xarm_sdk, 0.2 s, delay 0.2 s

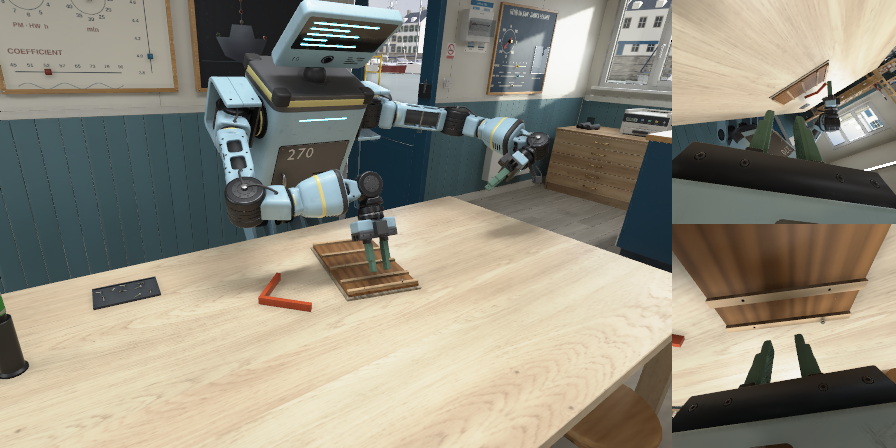R 535 -64 833, 45 -9 -89, 14 99 -2, 30. L 466 456 959, -17 -81 -56, 58 -54 60, 28. Base. Camera 1239 -709 1321, -76 54 -37, 57 82 3
right.set_servo_cartesian([534.8, -64.1, 833.3, -178.5, 27.6, 172.5])
right.set_gripper_position(233)
left.set_servo_cartesian([465.8, 456.0, 959.5, 133.0, 34.3, 16.0])
left.set_gripper_position(217)
base.move(0.0, 0.0, 0.0)

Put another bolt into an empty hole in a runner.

right.set_servo_cartesian([507.0, -157.7, 833.4, -178.6, 25.1, 160.5])
left.set_servo_cartesian([465.8, 455.8, 959.4, 133.1, 34.2, 16.0])
